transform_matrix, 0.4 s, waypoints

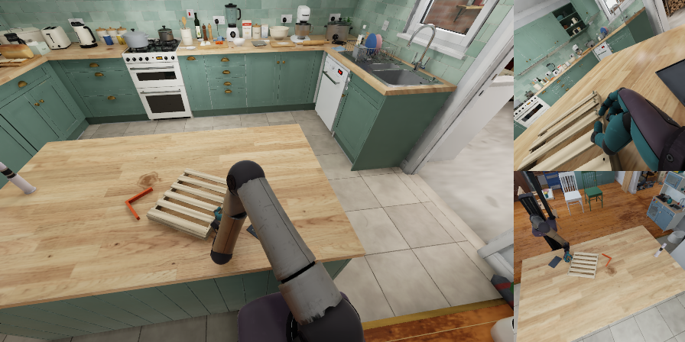R 566 237 52, 83 49 -28, 52 -86 3, 4, tips 18 33 106, 18 61 108, 6 44 74, -10 40 66, -21 39 59. Base. Camera 23 145 807, 70 -9 -71, -13 -99 0
matrix: 0.221 0.516 0.828 0.566 0.169 -0.856 0.489 0.237 0.960 0.032 -0.276 0.052; gripper: 0.004; thumb: 0.018 0.033 0.106; index: 0.018 0.061 0.108; middle: 0.006 0.044 0.074; ring: -0.010 0.040 0.066; little: -0.021 0.039 0.059
base: 0.000 0.000 0.000

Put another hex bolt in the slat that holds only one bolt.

matrix: 0.289 0.838 0.463 0.551 0.500 -0.545 0.673 0.211 0.816 0.037 -0.576 0.049; thumb: 0.018 0.033 0.107
